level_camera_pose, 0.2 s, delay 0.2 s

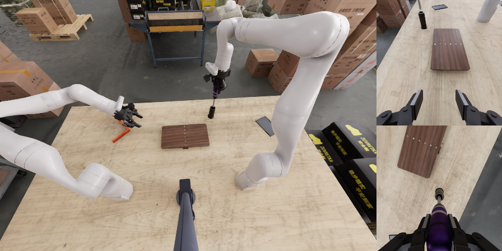R 169 549 634, 0 100 0, -41 0 91, 33. L -296 664 486, 64 76 5, 8 0 -100, 60. Camera 814, 0 83 56, 100 0 0
R542637409500600500459500591033 L426666372564576505508500400060

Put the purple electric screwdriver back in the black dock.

R543643409500600500459500591023
